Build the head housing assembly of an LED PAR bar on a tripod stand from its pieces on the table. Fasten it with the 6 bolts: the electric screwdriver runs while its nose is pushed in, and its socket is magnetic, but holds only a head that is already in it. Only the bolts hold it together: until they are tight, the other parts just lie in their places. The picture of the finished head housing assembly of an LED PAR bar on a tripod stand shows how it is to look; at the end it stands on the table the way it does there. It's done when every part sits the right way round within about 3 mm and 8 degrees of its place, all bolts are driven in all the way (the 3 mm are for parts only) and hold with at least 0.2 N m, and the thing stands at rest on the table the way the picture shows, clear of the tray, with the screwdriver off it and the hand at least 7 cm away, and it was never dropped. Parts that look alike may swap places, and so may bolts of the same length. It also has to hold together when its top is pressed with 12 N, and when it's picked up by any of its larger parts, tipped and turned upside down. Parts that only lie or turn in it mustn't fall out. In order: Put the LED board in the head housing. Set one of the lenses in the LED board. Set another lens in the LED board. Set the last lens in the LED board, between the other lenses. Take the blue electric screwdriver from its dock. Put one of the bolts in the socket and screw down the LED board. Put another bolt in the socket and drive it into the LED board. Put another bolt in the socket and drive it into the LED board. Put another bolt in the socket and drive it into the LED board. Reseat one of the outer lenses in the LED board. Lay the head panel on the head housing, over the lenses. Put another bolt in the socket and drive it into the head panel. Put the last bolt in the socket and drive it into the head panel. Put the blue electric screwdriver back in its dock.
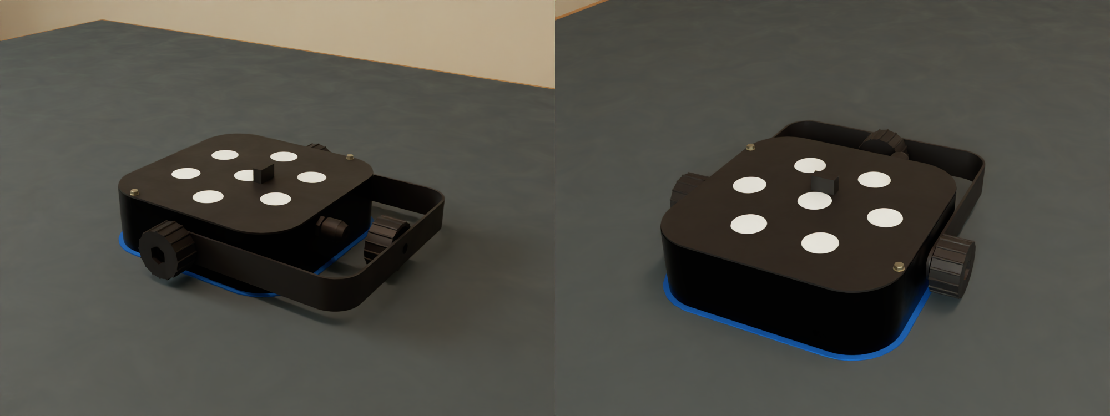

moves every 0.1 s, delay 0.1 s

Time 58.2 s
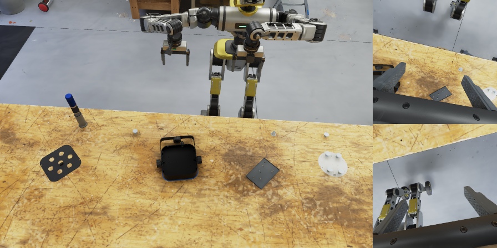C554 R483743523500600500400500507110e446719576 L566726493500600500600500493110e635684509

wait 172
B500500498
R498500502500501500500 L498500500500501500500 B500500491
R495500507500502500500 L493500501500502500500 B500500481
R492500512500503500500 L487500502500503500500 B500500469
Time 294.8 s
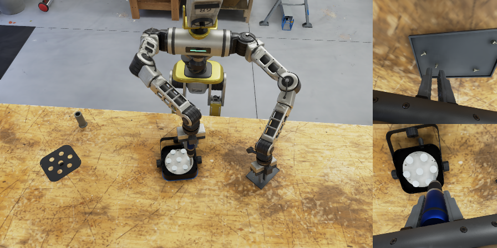C554 R502760410500600500598500518034e453689460 L588807392512596475590500543012e607715461

R500503500 L500505500
R500503500 L500506500
R500502500
hold
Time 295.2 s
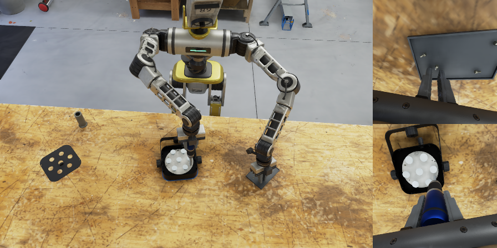C554 R502761409500600500598500518034e453689460 L588809392512596475590500543012e606716460

hold
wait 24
L500500500500500500495
R500501500
R500503500
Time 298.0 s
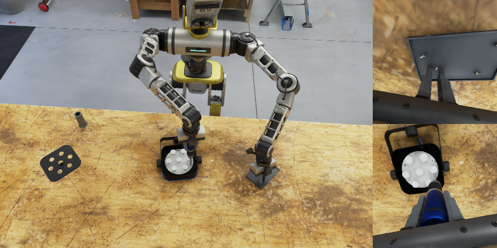C554 R502762409500600500598500518034e453689460 L588809392512596475590500543012e606716460

R500504500
R500505501 L500500501
R500507501 L500501502
R500507500 L499501502
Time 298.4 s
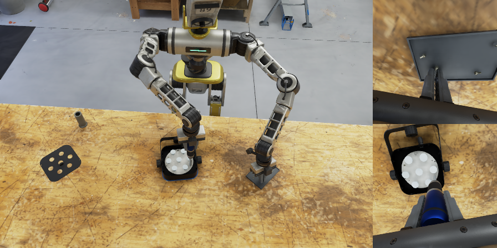C554 R502763409500600500598500518034e454690460 L588809392512596475590500543004e606716460

L499501502
hold
L500501500
L500502500500500500495
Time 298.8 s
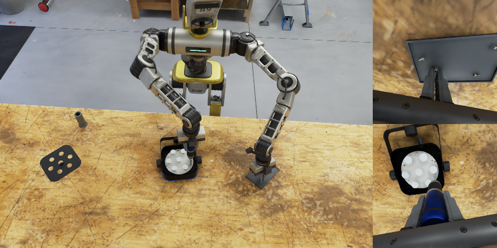C554 R502763409500600500598500518034e454690460 L588810393512596475590500543004e607716461

hold
hold
R500505500
hold
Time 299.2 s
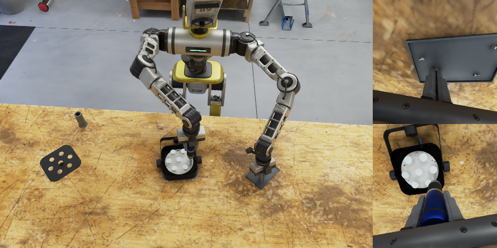C554 R502763409500600500598500518034e454690460 L588810393512596474590500543002e607716461

hold
R500505500 L500501500
L500498500
L500493500501500500500
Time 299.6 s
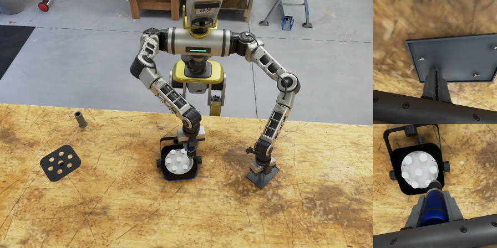C554 R502763409500600500598500518034e454690460 L588810393512596474590500543002e607716461

R500505500 L500487499504499503500
L499482500507498506500
L497478502510496508500
R500505500 L493474504513496510500
